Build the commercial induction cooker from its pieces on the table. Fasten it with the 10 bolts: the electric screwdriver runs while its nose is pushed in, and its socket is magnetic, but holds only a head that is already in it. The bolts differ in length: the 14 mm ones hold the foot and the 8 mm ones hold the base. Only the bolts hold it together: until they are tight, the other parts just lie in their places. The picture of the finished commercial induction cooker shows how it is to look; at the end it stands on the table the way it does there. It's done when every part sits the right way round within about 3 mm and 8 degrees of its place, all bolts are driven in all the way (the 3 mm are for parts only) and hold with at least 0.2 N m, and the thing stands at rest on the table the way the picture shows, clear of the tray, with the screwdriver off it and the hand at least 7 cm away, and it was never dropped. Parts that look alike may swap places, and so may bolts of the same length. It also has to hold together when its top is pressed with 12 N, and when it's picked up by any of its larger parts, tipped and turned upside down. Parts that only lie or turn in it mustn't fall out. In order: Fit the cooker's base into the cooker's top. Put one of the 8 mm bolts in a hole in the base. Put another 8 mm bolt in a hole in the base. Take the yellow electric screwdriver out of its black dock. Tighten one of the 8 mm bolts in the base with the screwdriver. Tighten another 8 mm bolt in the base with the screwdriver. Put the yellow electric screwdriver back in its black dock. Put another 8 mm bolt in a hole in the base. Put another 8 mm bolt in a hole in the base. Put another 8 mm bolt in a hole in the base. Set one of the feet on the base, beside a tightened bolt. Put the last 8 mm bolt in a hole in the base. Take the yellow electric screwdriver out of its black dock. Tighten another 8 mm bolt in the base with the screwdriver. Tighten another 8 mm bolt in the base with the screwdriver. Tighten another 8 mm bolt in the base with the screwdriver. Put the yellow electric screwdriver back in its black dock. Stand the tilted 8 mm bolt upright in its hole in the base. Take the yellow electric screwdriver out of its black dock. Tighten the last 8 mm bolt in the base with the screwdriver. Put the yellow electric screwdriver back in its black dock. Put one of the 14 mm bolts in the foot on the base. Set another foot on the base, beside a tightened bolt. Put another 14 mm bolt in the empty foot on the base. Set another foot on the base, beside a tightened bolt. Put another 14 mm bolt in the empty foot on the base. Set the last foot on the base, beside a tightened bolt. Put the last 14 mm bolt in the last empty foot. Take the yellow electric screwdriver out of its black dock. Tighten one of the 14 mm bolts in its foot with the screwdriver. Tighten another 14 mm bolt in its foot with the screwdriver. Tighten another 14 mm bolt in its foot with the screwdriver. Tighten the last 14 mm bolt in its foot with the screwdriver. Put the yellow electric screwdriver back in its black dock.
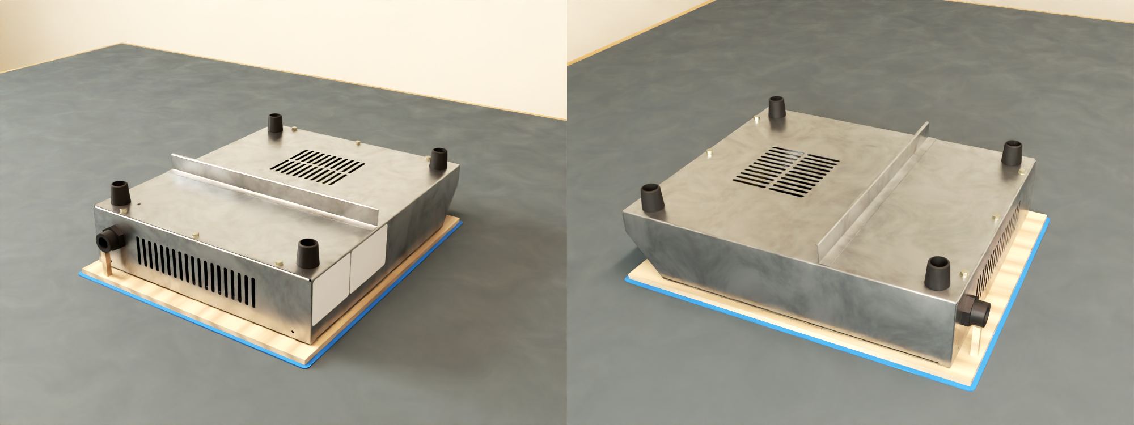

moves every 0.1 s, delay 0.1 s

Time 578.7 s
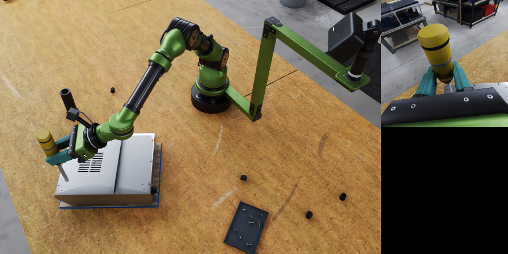C549 R408688391410542490488499599036e498635458

R548494500500495500500
R550495501500496500500
R551497503500496500500
R552499504500496500500
R552500505500496500500
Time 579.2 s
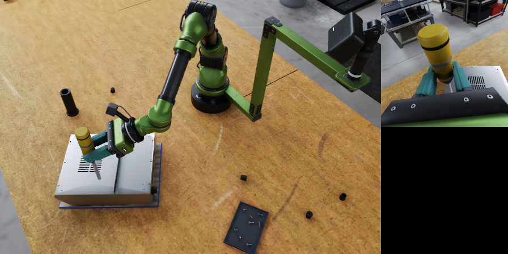C549 R434685392411541482480500598036e511626466

R551500505500496500500
R547500505500496500500
R541501505500496500500
R531504504500497500500
R523506502
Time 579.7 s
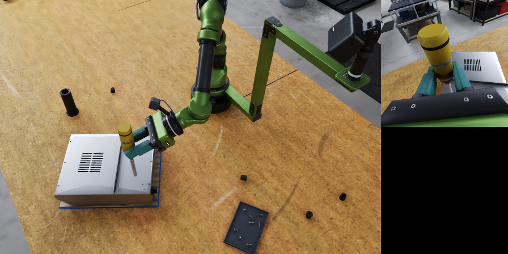C549 R460686395413541475472500596036e519620475

R513505501500499501500
R506503500
R501502500
hold
hold
